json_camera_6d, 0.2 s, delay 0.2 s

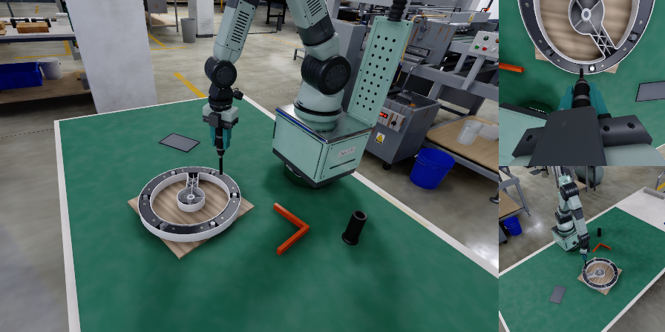R -90 -73 854, -6 80 59, -92 -27 28, 29. Camera 616, 6 -81 -58
{"arm": {"position": [-0.090, -0.073, 0.854], "rotation": [-0.385, 0.529, -0.756, -0.921, -0.269, 0.280], "gripper": 0.029}}

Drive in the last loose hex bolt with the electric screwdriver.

{"arm": {"position": [-0.090, -0.070, 0.857], "rotation": [-0.385, 0.528, -0.757, -0.921, -0.271, 0.279], "gripper": 0.000}}
